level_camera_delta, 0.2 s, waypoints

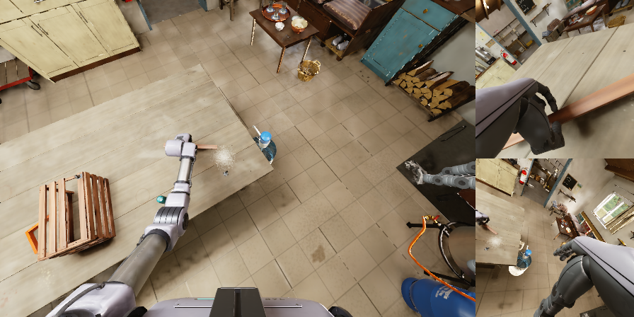R 313 239 2, 0 100 1, 0 -1 100, 96, tips 15 -12 123, 26 105 124, 5 106 125, -16 106 122, -40 102 103. L -279 835 402, 0 100 0, 13 0 -99, 10, tips 15 -28 109, 22 -60 110, 5 -45 63, -12 -43 56, -28 -40 51. Base. Head 0 69. Camera 869, 0 93 36, 100 0 0

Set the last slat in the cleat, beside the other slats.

R500500500 L494481496500505501490t503486494i499512493m500500500r500500501l500500500 B500500500
